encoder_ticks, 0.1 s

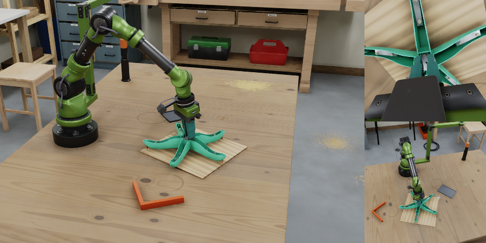R joints 15 31 16 102 -14 49 -60, 448 10 69, 10 12 -99, 73 -68 -1, 12. Camera 788 -1380 809, -23 87 -44, 97 25 -1
2221,2396,2235,3213,1883,2610,1362,12

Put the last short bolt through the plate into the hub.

2198,2391,2225,3181,1851,2670,1364,52
